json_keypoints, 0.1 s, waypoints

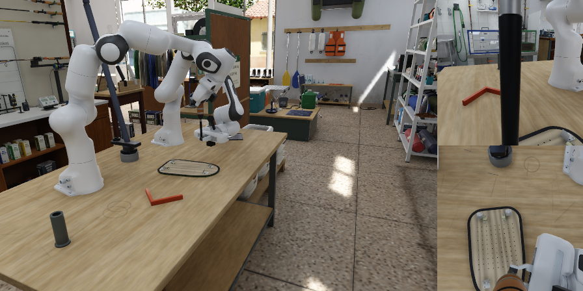R 442 51 344, -57 -1 -82, -2 100 0, 33. L 444 59 157, -26 -97 0, -97 26 0, 3. Camera 1134 -1221 605, -40 86 -32, 91 42 -2
{"right": {"points": [510.6, 53.1, 442.5, 443.0, 24.9, 343.9, 441.9, 77.7, 343.7]}, "left": {"points": [474.3, 175.1, 156.7, 432.7, 62.0, 156.6, 454.6, 56.2, 156.6]}}

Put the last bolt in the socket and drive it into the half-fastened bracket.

{"right": {"points": [510.4, 52.9, 441.7, 442.6, 29.7, 343.1, 441.7, 72.5, 343.0]}, "left": {"points": [474.0, 175.4, 157.2, 431.2, 62.6, 157.1, 455.6, 56.2, 157.1]}}
